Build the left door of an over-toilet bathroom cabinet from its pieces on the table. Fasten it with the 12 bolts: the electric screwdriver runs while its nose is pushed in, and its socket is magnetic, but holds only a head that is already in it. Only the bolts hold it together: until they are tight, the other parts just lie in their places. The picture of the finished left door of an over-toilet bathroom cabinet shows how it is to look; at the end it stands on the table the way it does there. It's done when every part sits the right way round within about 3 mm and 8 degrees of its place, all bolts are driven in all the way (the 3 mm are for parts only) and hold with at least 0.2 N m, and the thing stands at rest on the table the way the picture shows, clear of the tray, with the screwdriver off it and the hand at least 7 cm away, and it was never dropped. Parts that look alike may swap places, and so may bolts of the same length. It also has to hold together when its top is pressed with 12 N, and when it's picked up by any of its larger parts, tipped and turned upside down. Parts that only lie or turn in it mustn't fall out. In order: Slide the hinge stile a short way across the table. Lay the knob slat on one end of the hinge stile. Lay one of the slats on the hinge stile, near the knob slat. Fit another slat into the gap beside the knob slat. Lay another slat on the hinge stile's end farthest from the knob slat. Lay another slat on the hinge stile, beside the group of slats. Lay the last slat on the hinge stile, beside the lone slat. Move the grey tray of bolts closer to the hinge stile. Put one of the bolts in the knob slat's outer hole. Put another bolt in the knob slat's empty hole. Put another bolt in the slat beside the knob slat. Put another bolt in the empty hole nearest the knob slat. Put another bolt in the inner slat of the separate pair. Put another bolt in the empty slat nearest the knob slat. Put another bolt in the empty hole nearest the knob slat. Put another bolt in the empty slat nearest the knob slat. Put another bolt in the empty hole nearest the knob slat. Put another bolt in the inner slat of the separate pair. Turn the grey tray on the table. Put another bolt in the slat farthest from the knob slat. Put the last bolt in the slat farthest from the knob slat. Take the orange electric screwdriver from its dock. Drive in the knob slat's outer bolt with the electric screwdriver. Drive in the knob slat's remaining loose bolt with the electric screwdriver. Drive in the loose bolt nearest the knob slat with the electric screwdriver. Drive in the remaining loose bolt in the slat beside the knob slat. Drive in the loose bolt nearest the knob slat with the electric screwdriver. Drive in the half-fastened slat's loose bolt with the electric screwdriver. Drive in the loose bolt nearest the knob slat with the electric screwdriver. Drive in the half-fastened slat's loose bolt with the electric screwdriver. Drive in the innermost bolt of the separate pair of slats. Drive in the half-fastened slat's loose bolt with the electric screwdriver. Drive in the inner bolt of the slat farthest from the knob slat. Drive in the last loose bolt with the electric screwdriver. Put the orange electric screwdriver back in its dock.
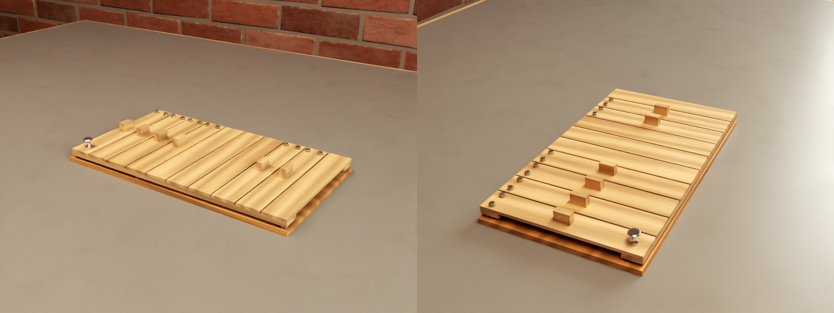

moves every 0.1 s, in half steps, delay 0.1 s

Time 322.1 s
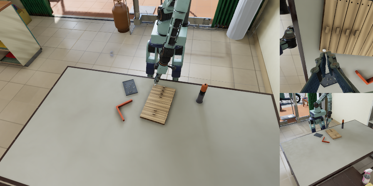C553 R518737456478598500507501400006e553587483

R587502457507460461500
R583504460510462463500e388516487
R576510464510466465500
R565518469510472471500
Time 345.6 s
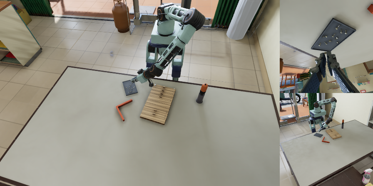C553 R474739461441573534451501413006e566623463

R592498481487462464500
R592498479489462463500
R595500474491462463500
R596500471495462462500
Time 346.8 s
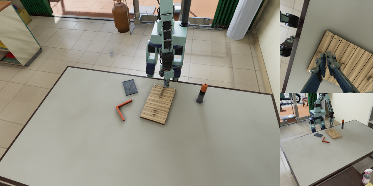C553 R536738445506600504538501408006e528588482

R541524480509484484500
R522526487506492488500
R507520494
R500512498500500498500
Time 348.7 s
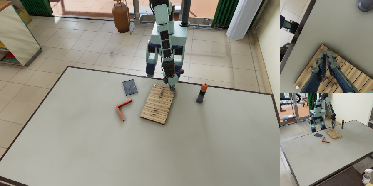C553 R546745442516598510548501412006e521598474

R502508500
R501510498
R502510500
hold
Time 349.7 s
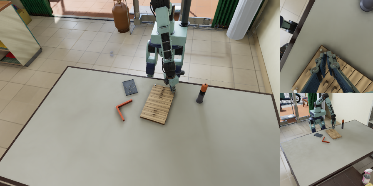C553 R546747442516598510548501412006e521599473

hold
hold
hold
hold
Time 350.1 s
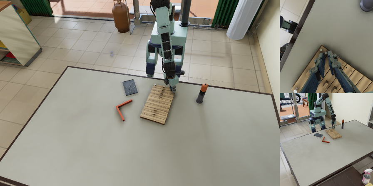C553 R546747442516598510548501412012e521599473

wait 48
R500498500
R500494500
R496486501
R490478502499504502500
R476472503497510505500
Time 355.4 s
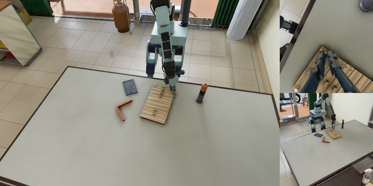C553 R546746442516598510548501412012e521598473

R459472508496518507500e494468528
R434476509494526512503
R417484513494534518500
R408492519494542520500
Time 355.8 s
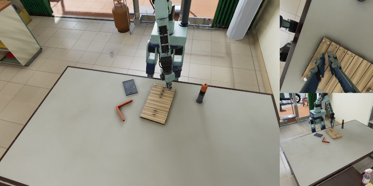C553 R537740443512599504536500407012e521591479

R403494523497544523497
R399494524500546525500
R398494522500546525500
R394496521502546526500
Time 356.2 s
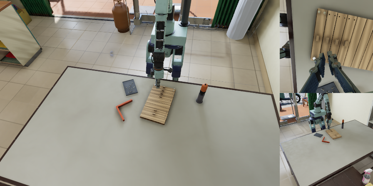C553 R516738448496600500504500400011e526587482

R393498517504546526500
R395498516506546525500
R397500518508546525500e520536464
R397500518510546524500
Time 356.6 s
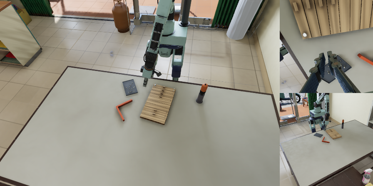C553 R492738452480598507469500405011e532591478

R397498516512546524500
R403500514513544522500
R412504510514538517500
R426510507511532514500
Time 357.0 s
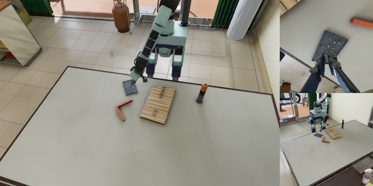C553 R470738455470592524438500422011e533602469

R444512507509526510500
R463510507506518509500
R481510505503508505500
R493508504502502501500
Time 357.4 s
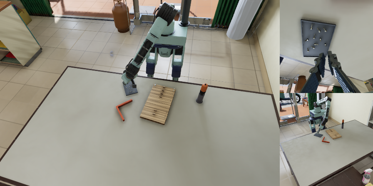C553 R456740456469587537423500436011e528613463

hold
hold
hold
hold
hold
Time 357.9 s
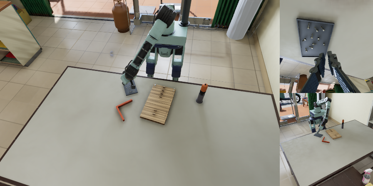C553 R455741457469587539422500437011e528615462

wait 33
R500502500501500504500
R502504500504500507500
R502510500511500512500
R501516498519500518500
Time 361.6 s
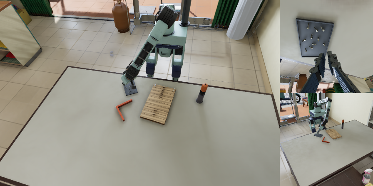C553 R456742457467586540422499437011e530616462

R503522495524500525500
R504528493528500531500
R507530494527498529500
R505528497524498525500
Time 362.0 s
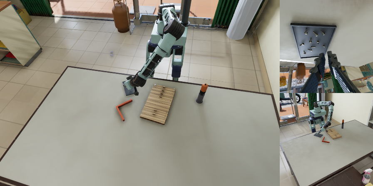C553 R456746456454571553422497437011e541635456

R501522498516500517500
R501520498511500510500
R500512500
R500506500
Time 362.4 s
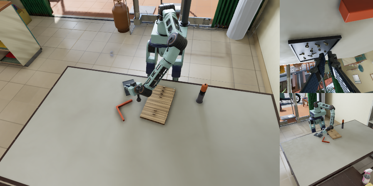C553 R457752456445555562423495436011e545653454

R500504500
hold
R502504501
hold
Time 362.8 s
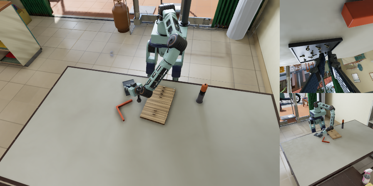C553 R457753456444555562423495436011e545653454

R502504500500500500500
hold
hold
hold
R500504500500500498489
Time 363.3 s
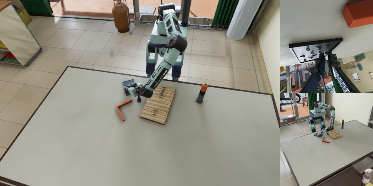C553 R457753456444554562423495436011e545653454

hold
hold
hold
hold
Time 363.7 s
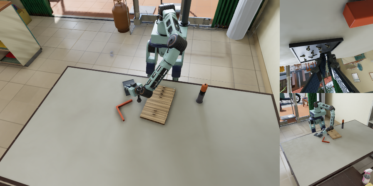C553 R457753456444555563423495436006e545653454

hold
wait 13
R502498500
R502492500
R503478497
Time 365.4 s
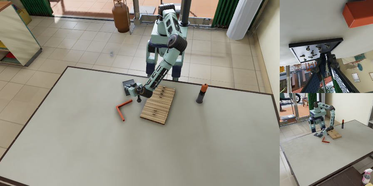C553 R457753456444555562423495436006e545653454

R504462499500498500500
R512456499497494497500
R524456498492490494500
R544464496488482491500
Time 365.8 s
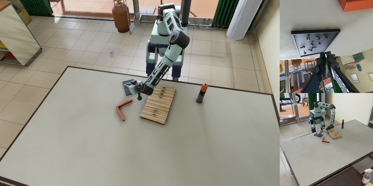C553 R458746456444556560425495434006e549645455

R560474492484474485500e556404528
R574484491483466479500
R585492493482464473500
R588494490483462471500
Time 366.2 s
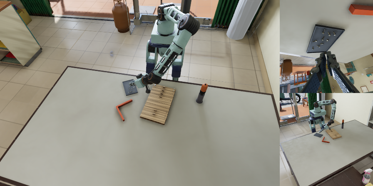C553 R471739454441569541439494421006e561625461

R589494484485460469500
R586496482488462468500
R584496481490462465500
R580498481494460464500
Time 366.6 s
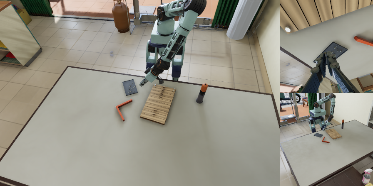C553 R493738451452587512467495406006e562600474

R580502483496460464500
R582502481498460464500
R579502478502460465500
R580502475504458464500
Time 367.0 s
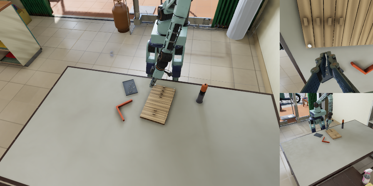C553 R510738447471596499493496400006e551590479

R582502475506458464500e380488514
R582500473510460463500
R579498469512460464500
R571506471511464469500
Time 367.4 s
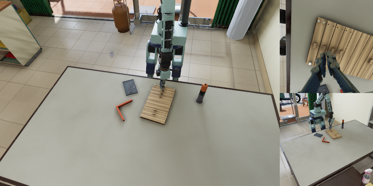C553 R530737442500600499528499404006e525589481

R561516478510470473500
R543522484510480481500
R526524490507488488500
R515520494503494493500
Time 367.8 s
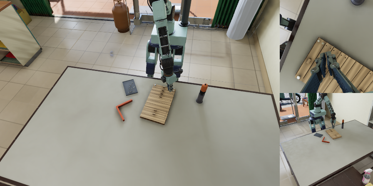C553 R542740437515598508546500411006e516597476

R504516499500498498500
hold
R500504500
hold
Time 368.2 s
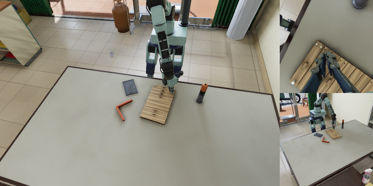C553 R543743437517598509548500412006e516599474

hold
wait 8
R503504503
R508508506
R510508506
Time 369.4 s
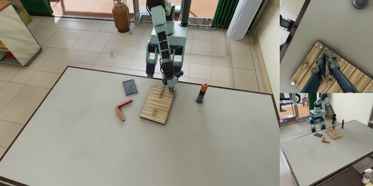C553 R544744438517598509548500412006e516599474

R510508506
R505508503
R502508501
R500510500
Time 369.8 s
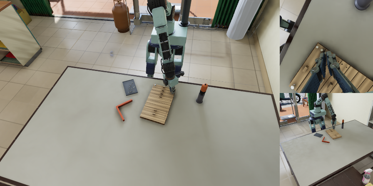C553 R545746439517598509548500412006e517600473

R500510500
R500506500
R500502500
hold
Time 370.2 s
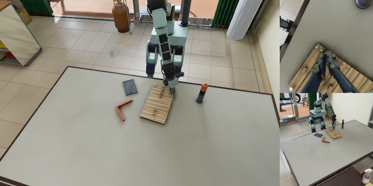C553 R545747439517598509548500412006e517601472

hold
hold
hold
R500500500500500500514
